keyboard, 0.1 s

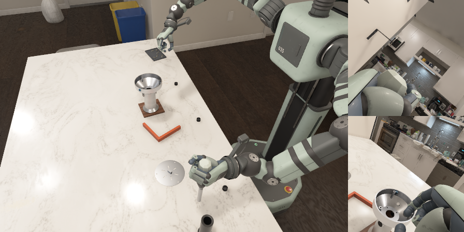R -36 584 1029, 14 89 -43, -78 -17 -60, 6, tips 14 26 90, 15 53 92, 6 37 62, -9 34 55. L 28 528 365, -93 -21 31, 28 17 94, 0, tips 31 -51 87, 17 -31 65, 5 -27 62, -7 -24 58. Base. Camera 1613, 0 70 71, 100 1 0

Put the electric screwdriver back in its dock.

B -4 15 0.1
